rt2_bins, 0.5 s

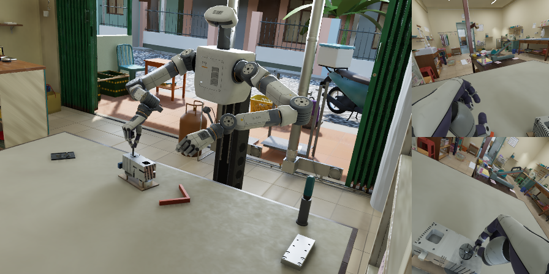R 589 -11 165, 6 16 -99, 100 -4 6, 0, tips 16 41 124, 17 54 125, 7 45 63, -10 43 56, -22 42 51. L 578 291 232, 34 -51 -79, -94 -21 -27, 11, tips 18 -28 106, 17 -65 108, 6 -43 74, -10 -40 66, -22 -39 59. Base. Camera 1477 1260 778, -69 -64 -34, -70 71 9

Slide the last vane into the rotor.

0 127 132 121 116 129 128 255 128 128 128 128 128 128 128 128 128 128 128 128 128 128 128 128 128 128 128 128 128 226 128 128 128 128 128 128 128 128 128 128 128 128 128 128 128 128 128 128
